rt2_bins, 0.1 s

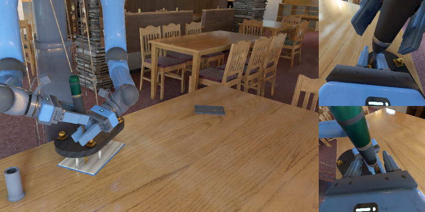R 520 -122 211, 12 92 -38, 99 -14 -3, 62. L 527 -134 136, 22 -89 -40, -97 -24 0, 23. Base. Camera 1291 -403 573, -74 55 -38, 58 81 3

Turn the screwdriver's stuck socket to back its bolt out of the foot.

0 128 128 128 128 128 128 88 127 128 128 129 128 116 193 128 128 128
